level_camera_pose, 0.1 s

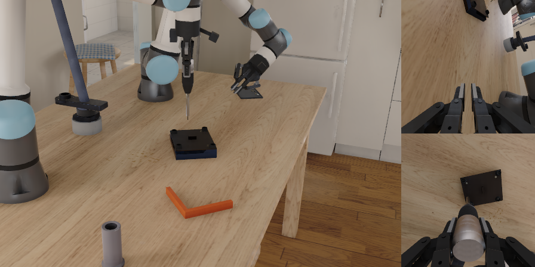R -32 408 1468, 1 100 0, -3 0 -100, 37. L 155 568 1783, -65 61 -46, -71 -69 10, 10. Camera 658, 1 39 92, 100 -2 0
R492602617501600500497500400037 L539642696435561454429431510010

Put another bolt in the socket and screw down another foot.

R487603615500600499523499403028 L540642708440571463430431481010
